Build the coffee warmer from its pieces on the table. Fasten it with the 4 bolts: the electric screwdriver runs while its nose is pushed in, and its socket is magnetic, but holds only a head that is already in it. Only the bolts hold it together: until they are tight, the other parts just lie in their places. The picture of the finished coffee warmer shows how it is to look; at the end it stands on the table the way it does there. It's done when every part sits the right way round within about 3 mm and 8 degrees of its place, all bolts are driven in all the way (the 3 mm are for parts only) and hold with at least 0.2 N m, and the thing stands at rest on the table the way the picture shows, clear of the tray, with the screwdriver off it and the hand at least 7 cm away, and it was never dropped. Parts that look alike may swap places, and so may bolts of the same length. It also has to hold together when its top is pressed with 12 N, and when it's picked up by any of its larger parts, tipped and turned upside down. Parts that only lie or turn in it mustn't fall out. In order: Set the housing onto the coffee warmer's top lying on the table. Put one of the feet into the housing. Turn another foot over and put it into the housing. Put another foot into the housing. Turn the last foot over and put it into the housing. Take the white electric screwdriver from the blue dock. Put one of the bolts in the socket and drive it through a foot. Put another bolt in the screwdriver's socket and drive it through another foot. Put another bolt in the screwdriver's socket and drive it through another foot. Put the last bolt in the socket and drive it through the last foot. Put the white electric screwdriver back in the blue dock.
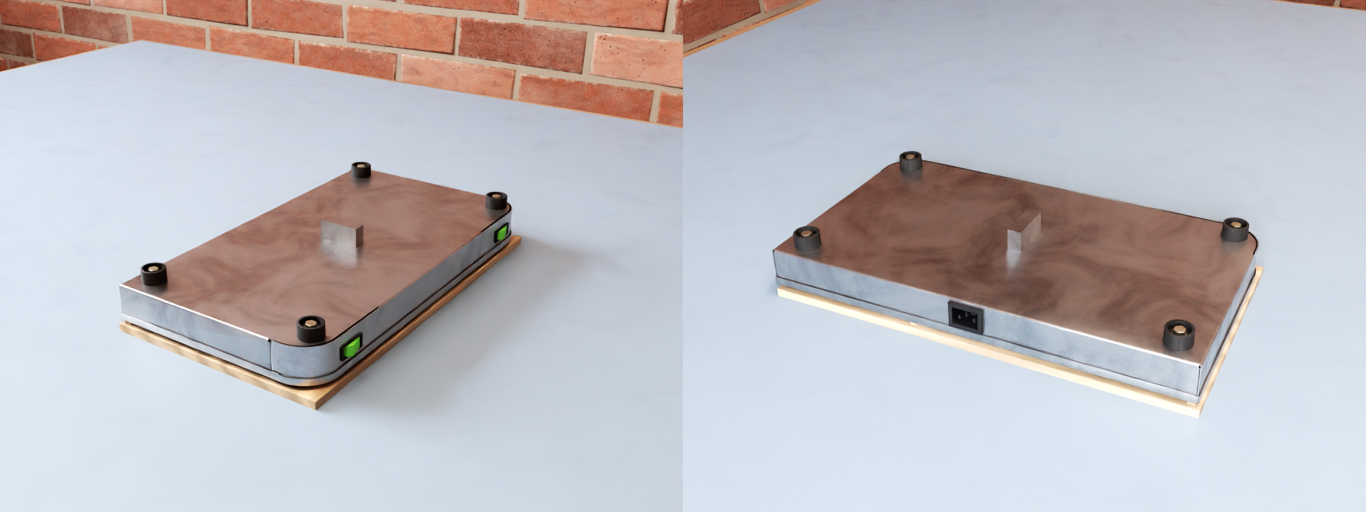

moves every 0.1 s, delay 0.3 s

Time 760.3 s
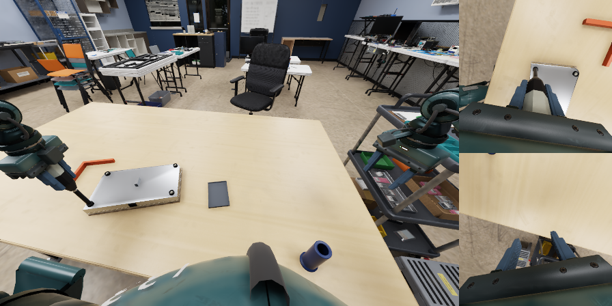C540 R608584321500600498468502595060e629544249 L382587320499600499498501600033e367540245 E510541

hold
hold
L499505500
hold
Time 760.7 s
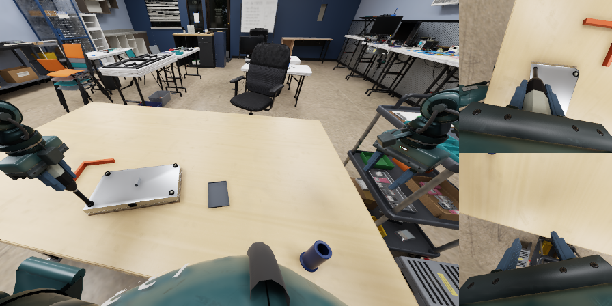C540 R608584321500600498468502595060e629544249 L382587320498600499498501600033e367540245 E510541

hold
L500505500
hold
hold
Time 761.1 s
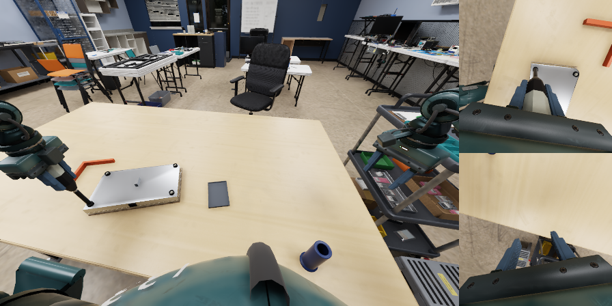C540 R608584321500600498468502595060e629544249 L382588320499600499496501600033e367540245 E510541

hold
hold
hold
hold
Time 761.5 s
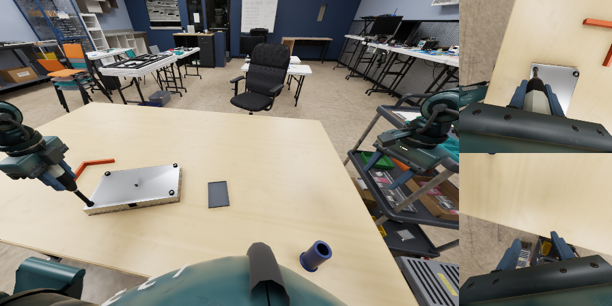C540 R608584321500600498468502595060e629544249 L382588320498600499498501600033e367540245 E510541

hold
hold
hold
hold
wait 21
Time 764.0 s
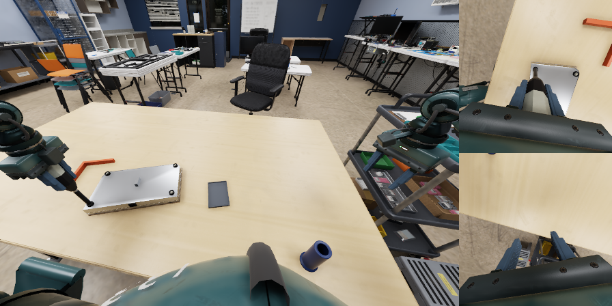C540 R608584321500600498468502595060e629544249 L382588320498600499498501600033e367540245 E510541

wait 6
L499504500
L499499500
L499493499
L499487499
L500480499
L500479500
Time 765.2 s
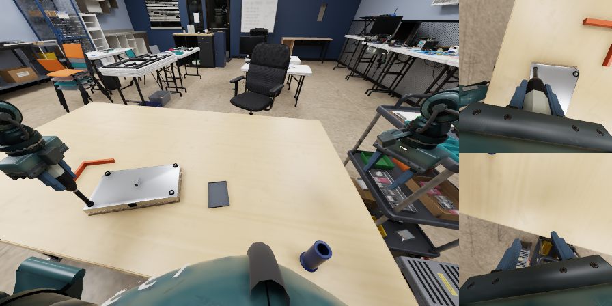C540 R608584321500600498468502595060e630544249 L382587320499600499498501600033e367540245 E510541

L500486500
L500493500
hold
hold
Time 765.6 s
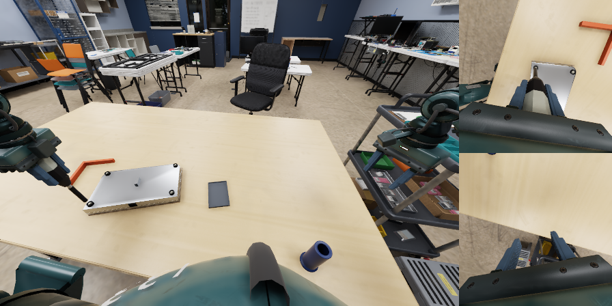C540 R608584321500600498468502595060e630544249 L382580319498600499498501600033e367539246 E510541

hold
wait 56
L500495500
L500490501
L510488499500502500500
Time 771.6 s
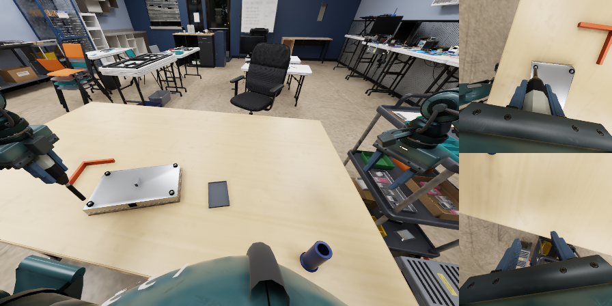C540 R608584321500600498468502595060e630544249 L382579319498600499498501600033e367539246 E510541

L526490495500506500500
L541493491500510500500
L550495489500512500500
L554496488500513500500
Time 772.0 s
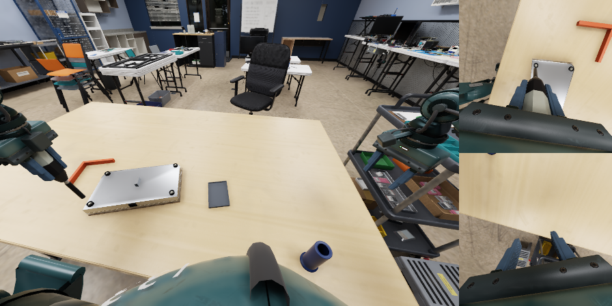C540 R608584321500600498468502595060e630544249 L389575318498600499503501600033e367539247 E510541

L555495487500513499500
L554495487500513499500
L554495488499513499500
L554495489499513500500
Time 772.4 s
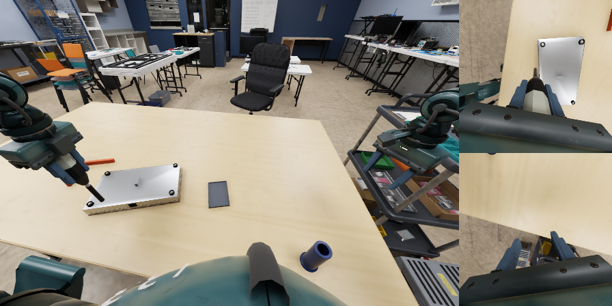C540 R608584321500600498468502595060e630544249 L408574313498600500520501598033e367538251 E510541

L555495489500513500500
L555495489500513499500e515491544
Re500500500 L555496488500513499500
L555497489500513499500e526488550
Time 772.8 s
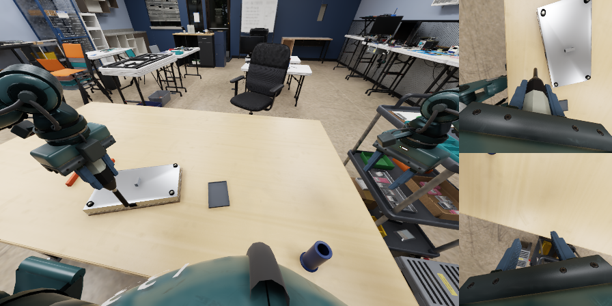C540 R608584321500600498468502595060e630544249 L431572308497600500538501593033e370537266 E510541

L555497490499513500500
L554494491500513500500e538483551
L553495489500513499500
L553495489500513499500
